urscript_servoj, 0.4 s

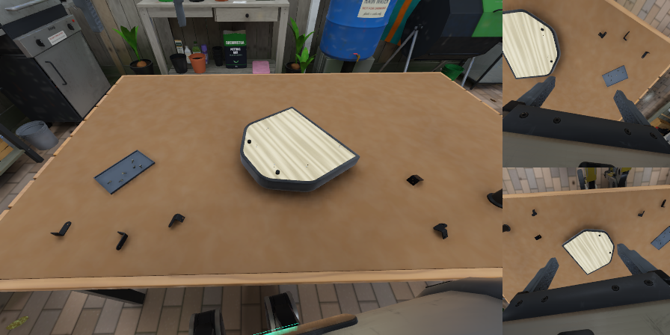R joints 140 47 -96 97 -50 115 -122, 340 -217 452, 0 0 -100, 0 100 0, 110. L joints 116 14 -85 60 -73 112 -127, 495 79 395, 0 0 -100, -4 100 0, 110. Torso joints 365. Base. Head -11 50. Camera 116 -15 474, 63 -12 -77, -19 -98 0
servoj([2.4474, 0.8142, -1.6684, 1.6911, -0.8687, 2.0100, -2.1340]) # right
rq_move(0) # right
servoj([2.0270, 0.2370, -1.4790, 1.0452, -1.2668, 1.9541, -2.2162]) # left
rq_move(0) # left
set_torso([0.365])
set_base([0.000, 0.000, 0.0000])
set_head([-0.1961, 0.8733])

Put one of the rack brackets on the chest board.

servoj([1.9893, 0.4344, -1.6164, 1.3902, -1.2153, 1.7584, -1.9701]) # left
rq_move(78) # left
set_base([0.000, 0.000, -0.0002])
set_head([-0.1989, 0.8713])
